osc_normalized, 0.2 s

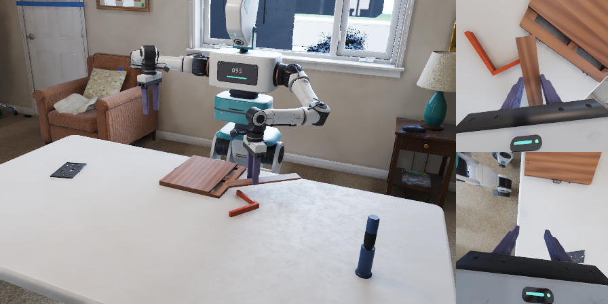R 385 -321 233, 0 0 -100, 100 0 0, 68. L 525 237 63, 0 0 -100, -75 -67 0, 44. Base. Camera 1923 715 767, -86 -36 -37, -40 92 3

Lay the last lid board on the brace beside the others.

[0.000, 0.000, 0.000, 0.000, 0.000, 0.000, -0.06, -0.004, -0.226, 0.004, -0.013, 0.000, 0.395, 0.52, 0.000, 0.000, 0.000]
